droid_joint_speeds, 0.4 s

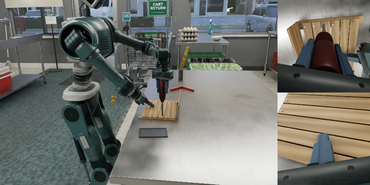R joints 43 -6 -109 80 -9 -73 97, 361 157 33, 72 27 -64, 34 -94 -1, 0. L joints 67 16 -80 92 67 -94 -37, 430 13 180, 0 2 -100, -93 36 0, 37. Torso joints 478. Base. Camera 482 -1366 631, -13 94 -32, 99 13 -2

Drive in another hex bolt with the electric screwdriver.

[0.00, 0.00, 0.00, 0.00, 0.00, 0.00, 0.00, 1.00, -0.02, 0.00, -0.01, -0.03, -0.02, 0.03, -0.02, 1.00, 0.000, 0.000, 0.000, 0.000]
